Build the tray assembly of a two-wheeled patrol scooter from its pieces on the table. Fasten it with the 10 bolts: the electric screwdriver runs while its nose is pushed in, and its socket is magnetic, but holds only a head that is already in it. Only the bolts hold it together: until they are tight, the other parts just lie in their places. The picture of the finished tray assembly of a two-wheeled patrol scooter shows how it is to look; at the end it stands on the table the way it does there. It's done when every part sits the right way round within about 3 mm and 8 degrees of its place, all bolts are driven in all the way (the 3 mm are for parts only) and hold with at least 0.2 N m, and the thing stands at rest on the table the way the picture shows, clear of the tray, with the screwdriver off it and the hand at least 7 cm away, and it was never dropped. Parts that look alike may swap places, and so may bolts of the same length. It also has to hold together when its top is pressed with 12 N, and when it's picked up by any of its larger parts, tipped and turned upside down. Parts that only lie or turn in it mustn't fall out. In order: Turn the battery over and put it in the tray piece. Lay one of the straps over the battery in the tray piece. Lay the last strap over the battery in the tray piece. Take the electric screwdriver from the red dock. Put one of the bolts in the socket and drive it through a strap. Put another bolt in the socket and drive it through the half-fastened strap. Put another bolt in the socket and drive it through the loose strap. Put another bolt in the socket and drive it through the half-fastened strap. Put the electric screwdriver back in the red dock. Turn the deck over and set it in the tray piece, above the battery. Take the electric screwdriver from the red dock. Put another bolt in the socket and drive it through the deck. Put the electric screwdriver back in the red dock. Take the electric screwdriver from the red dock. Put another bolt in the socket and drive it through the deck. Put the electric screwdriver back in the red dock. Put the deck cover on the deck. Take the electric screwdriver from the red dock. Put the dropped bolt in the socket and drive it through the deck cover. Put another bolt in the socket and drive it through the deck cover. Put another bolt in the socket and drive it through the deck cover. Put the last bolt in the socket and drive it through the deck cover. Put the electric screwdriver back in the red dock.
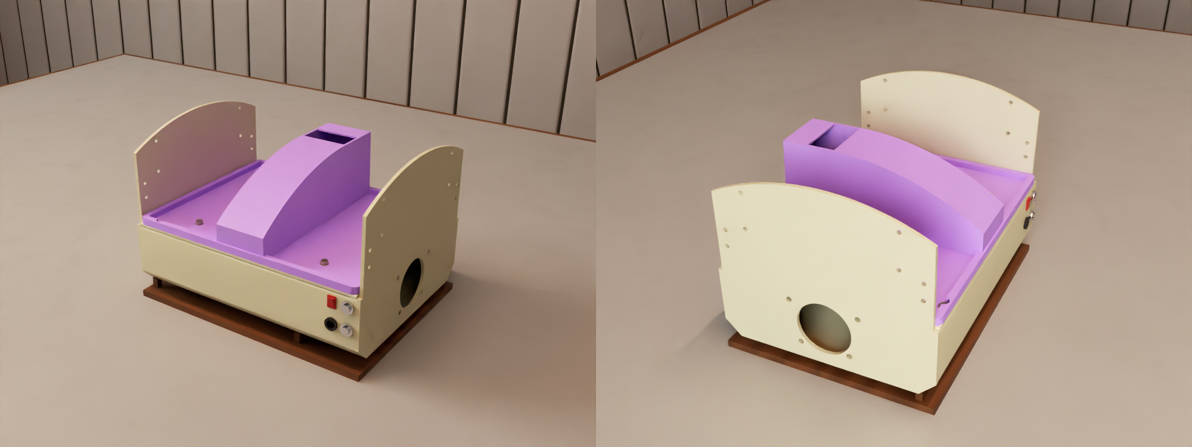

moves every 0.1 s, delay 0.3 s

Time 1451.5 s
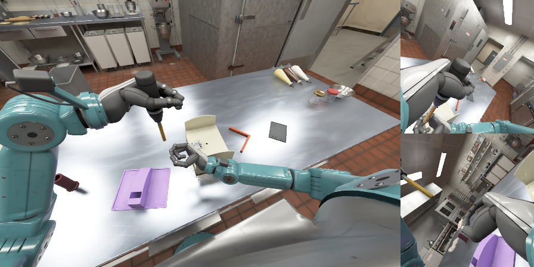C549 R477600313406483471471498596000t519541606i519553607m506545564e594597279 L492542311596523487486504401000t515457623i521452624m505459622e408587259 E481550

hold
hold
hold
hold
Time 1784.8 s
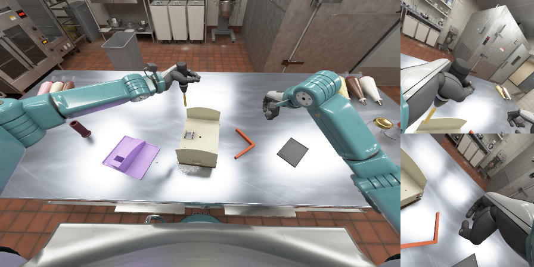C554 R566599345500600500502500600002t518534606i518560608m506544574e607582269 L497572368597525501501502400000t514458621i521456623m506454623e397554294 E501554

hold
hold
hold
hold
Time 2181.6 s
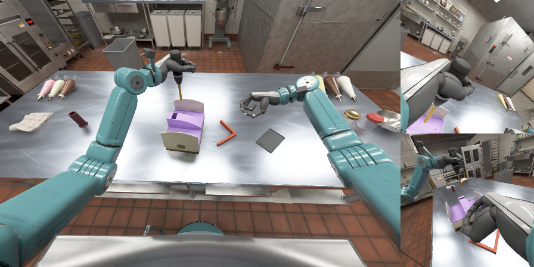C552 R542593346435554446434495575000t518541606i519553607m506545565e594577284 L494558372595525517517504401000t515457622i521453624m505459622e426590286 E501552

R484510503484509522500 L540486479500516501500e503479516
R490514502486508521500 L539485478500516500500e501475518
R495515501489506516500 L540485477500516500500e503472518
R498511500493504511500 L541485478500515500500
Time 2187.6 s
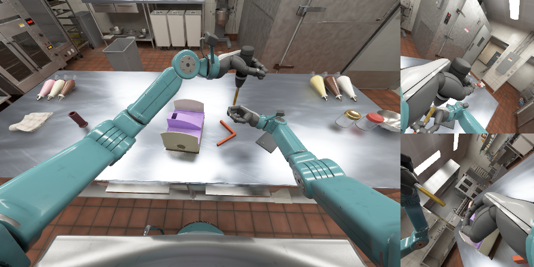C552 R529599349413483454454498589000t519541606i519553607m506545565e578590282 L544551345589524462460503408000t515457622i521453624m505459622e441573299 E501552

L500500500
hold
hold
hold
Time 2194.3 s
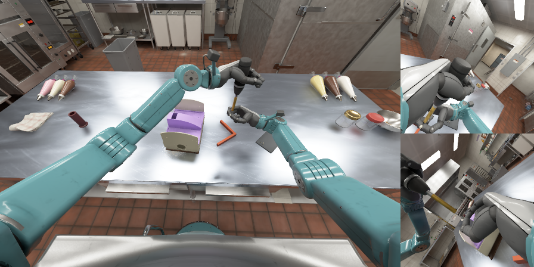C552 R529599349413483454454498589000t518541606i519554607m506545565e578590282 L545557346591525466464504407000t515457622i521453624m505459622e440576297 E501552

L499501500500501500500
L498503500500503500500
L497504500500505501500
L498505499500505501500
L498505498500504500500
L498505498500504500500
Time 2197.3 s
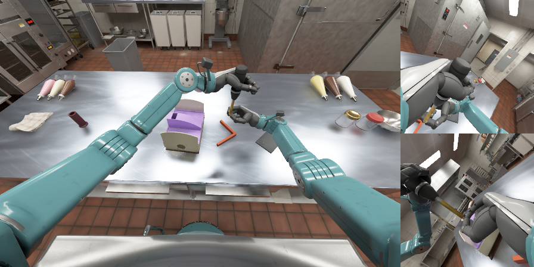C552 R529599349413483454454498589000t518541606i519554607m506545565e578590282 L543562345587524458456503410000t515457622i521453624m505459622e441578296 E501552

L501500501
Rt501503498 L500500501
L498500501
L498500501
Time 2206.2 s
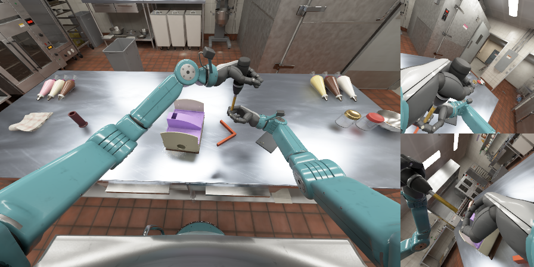C552 R529599349413483454454498589000t518541606i520553608m506545565e578590281 L544557345587524458456503410000t515457622i521453624m505459622e441575298 E501552

R499500500498500506500
R499501500498501506500
R499501500497500506500
R499501499497500507500
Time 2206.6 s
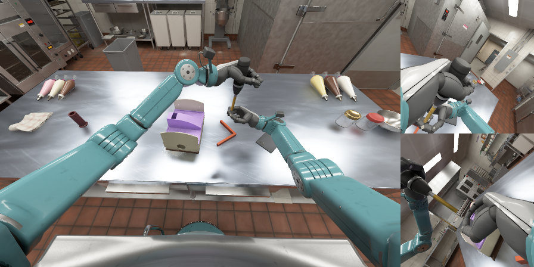C552 R529598349414478455454498589000t518541606i520553608m506545565e577590282 L544557345587524458456503410000t515457622i521453624m505459622e441575298 E501552

R499500500498500507500
R498500500498500506500
R498499500498500505500
R499500499498500505500
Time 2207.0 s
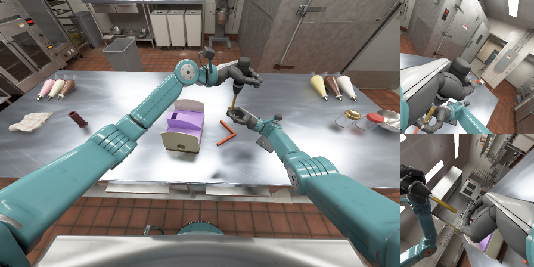C552 R529599349416468456455497589000t518541606i520553608m506545565e574589283 L544557345587524458456503410000t515457622i521453624m505459622e441575298 E501552

hold
R500500500499500501500 Li496532479
R500500500
hold
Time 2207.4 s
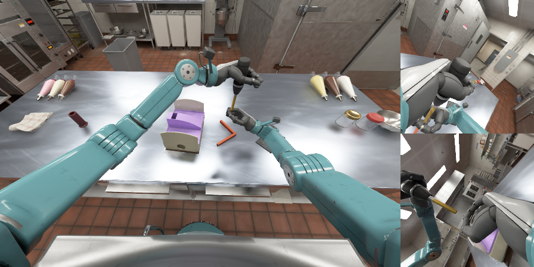C552 R528598349419461457455496589000t518541606i520553608m506545565e571588285 L544557346587524458456503410000t515457622i521453624m505459622e441575298 E501552

Li496533478
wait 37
Lt511469483
hold
hold
hold
hold
hold
hold
hold
hold
hold
hold
hold
hold
hold
hold
hold
hold
hold
hold
hold
hold
hold
hold
hold
hold
hold
hold
hold
hold
R500500500501500498500
R501500500502500496500
R501500500502500495500
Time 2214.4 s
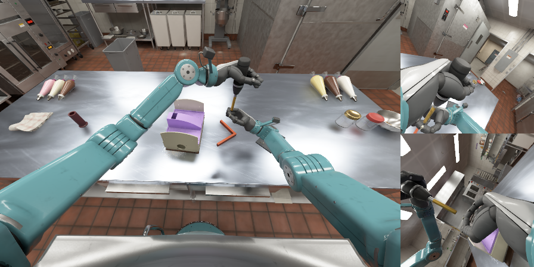C552 R528598349419460457455496589000t518541606i520553608m506545565e571588285 L544557345587524458456503410000t515457622i521453625m505459622e441575298 E501552

R501500500502500494500
R501499500502500493500
R501499500502500493500
R500500500502500494500
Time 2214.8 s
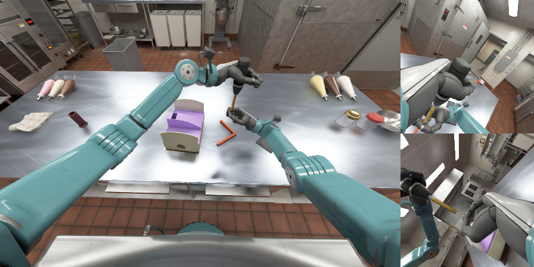C552 R528598349417466456455497589000t518541606i520553608m506545565e572589284 L544557345587524458456503410000t515457622i521453625m505459622e441575298 E501552

R500500500502500495500
R500499500502500497500
hold
hold
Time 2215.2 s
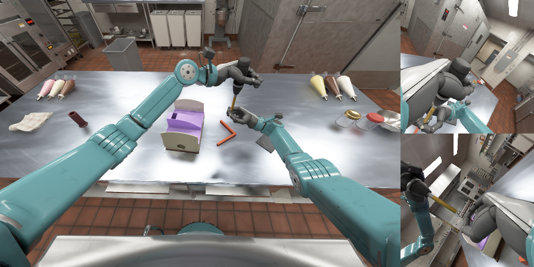C552 R528599349414475455454498589000t518541606i520553608m506545565e575590282 L544557346587524458456503410000t515457622i521453625m505459622e441575298 E501552

R500500500
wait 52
Lt511468482
hold
hold
hold
hold
hold
hold
hold
hold
hold
hold
hold
hold
R500500500499500501500
R500500500498500503500
R500500499497500504500
R500500499497500504500
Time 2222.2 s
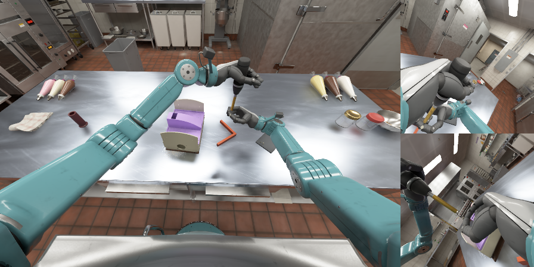C552 R529599349414478455454498589000t518541606i520553608m506545565e576590282 L544557345587524458456503410000t515457622i521453624m505459622e441575298 E501552

R500500499496500505500
R500500500496500505500
R499501500497500505500
R499500500497500504500
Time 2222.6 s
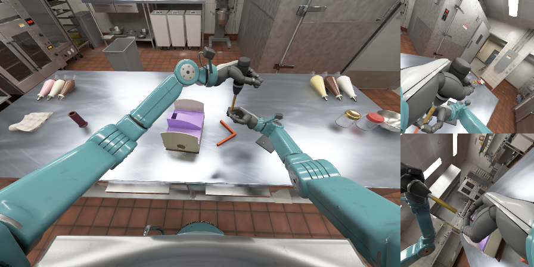C552 R529598349415472456454499589000t518541606i520553608m506545565e575590282 L544557345587524458456503410000t515457622i521453624m505459622e441575298 E501552

R499500499498500503500
hold
hold
hold
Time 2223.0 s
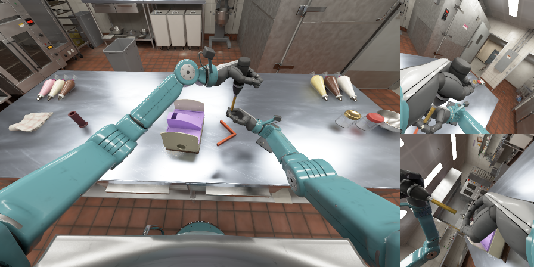C552 R528598349417463458455500589000t518541606i520553608m506545565e573590282 L544557345587524458456503410000t515457622i521453624m505459622e441575298 E501552

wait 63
R500500500500500499500
R501499500501500497500
R501499500502500495500
R501500500502500494500
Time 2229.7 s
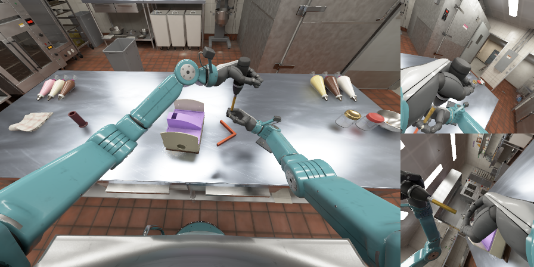C552 R528598349418462458455500589000t518541606i520553608m506545565e573591282 L544557345587524458456503410000t515457622i521453624m505459622e441575298 E501552

R501500500502500494500
R501500500503500494500
R500500500503500494500
R500500500502500494500
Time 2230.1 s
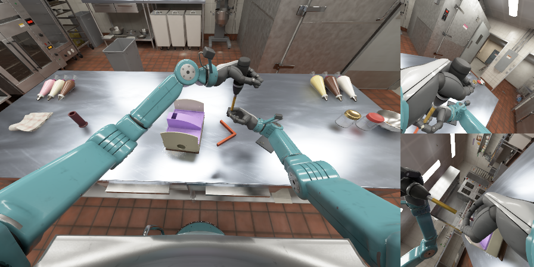C552 R529598349415469457455501589000t518541606i520553608m506545565e575591281 L544557345587524458456503410000t515457622i521453624m505459622e441575298 E501552

R500499500502500494500
R501499500503500494500
R501499500502500496500
Re505497500
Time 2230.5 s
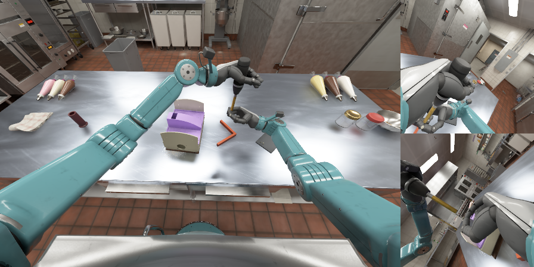C552 R529599349413479456455502589000t518541606i520553608m506545565e577591280 L544557345587524458456503410000t515457622i521453624m505459622e441575298 E501552

hold
hold
hold
hold
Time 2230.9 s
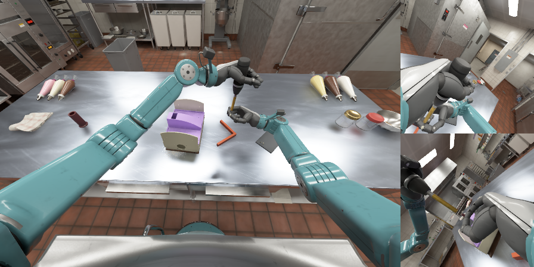C552 R529599349412484456455502589000t518541606i520553608m506545565e579591280 L544557346587524458456503410000t515457622i521453624m505459622e441575298 E501552

R500500500
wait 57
Li496532479
hold
hold
Li496533478
R500500500499500503500
R499500500498500506500
R499501500498500507500
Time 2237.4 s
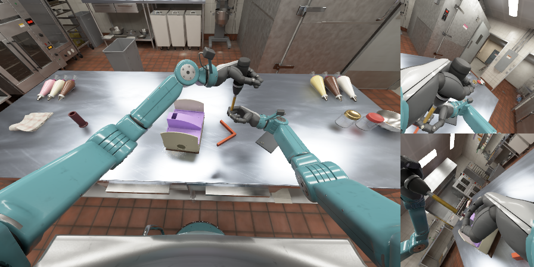C552 R529599349412484456455502589000t518541606i520553608m506545565e580591280 L544557346587524458456503410000t515457622i521452625m505459622e441575298 E501552

R499501499498500507500
R499501499498500507500
R499501499498500507500
R499500500498500507500
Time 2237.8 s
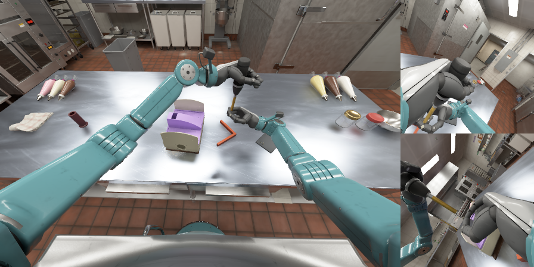C552 R529599349413475456455501589000t518541606i520553608m506545565e577591281 L544557346587524458456503410000t515457622i521452625m505459622e441575298 E501552

R499500500498500506500
hold
hold
hold
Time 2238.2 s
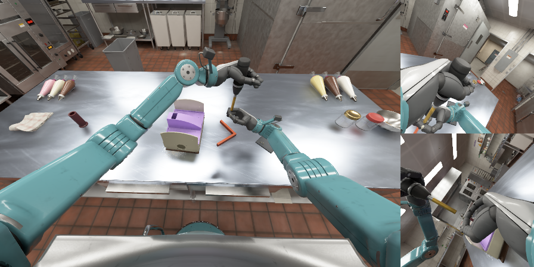C552 R529599349416465457455499589000t518541606i520553608m506545565e574590283 L544557346587524458456503410000t515457622i521452625m505459622e441575298 E501552

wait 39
Lt510469483
hold
hold
hold
hold
hold
hold
hold
hold
hold
hold
hold
hold
hold
hold
hold
hold
hold
hold
hold
hold
hold
hold
hold
hold
hold
hold
hold
R500499500501500497500
R500499500502500495500
R501499500502500494500
R501500500502500493500
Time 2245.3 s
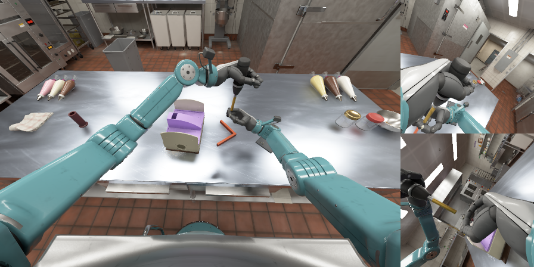C552 R528599349417464457455499589000t518541606i520553608m506545565e573590283 L544557346587524458456503410000t515457622i521453625m505459622e441575298 E501552

R500500500502500493500
R500500500502500494500
R500500500502500494500
R500500500502500494500
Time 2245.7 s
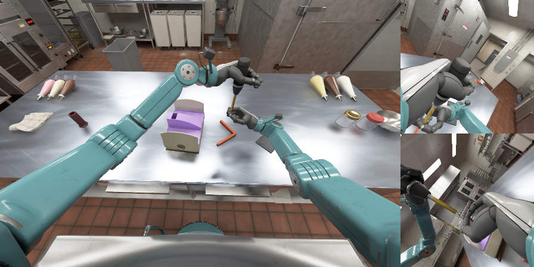C552 R529599349414472457455500589000t518541606i520553608m506545565e576591282 L544557346587524458456503410000t515457622i521453625m505459622e441575298 E501552

R501499500502500494500
R501499500501500495500
hold
hold
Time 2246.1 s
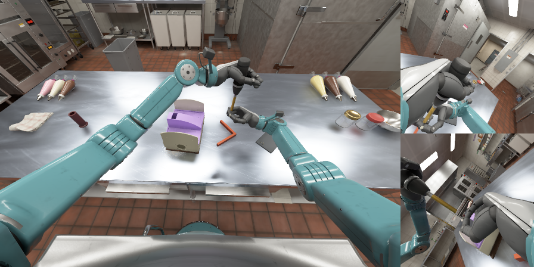C552 R529599349412482456455502589000t518541606i520553608m506545565e578591280 L544557346587524458456503410000t515457622i521453625m505459622e441575298 E501552

hold
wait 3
R502500500
R511503499
R519505499
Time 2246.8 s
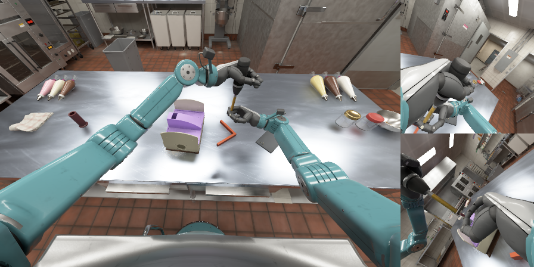C552 R529599349411486456455503589000t518541606i520553608m506545565e580591280 L544557346587524458456503410000t515457622i521453625m505459622e441575298 E501552

R521505499
R517504499
R509502499 Lt511469483
hold
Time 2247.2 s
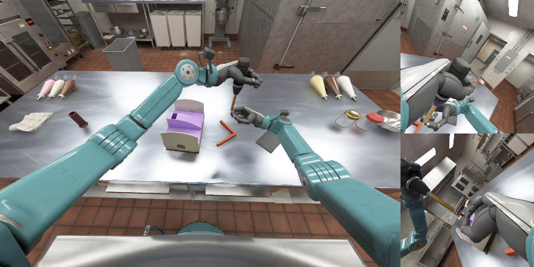C552 R534600349411486456455503589000t518541606i520553608m506545565e581590280 L544557346587524458456503410000t515457622i521453625m505459622e441575298 E501552

R500500500
hold
hold
hold
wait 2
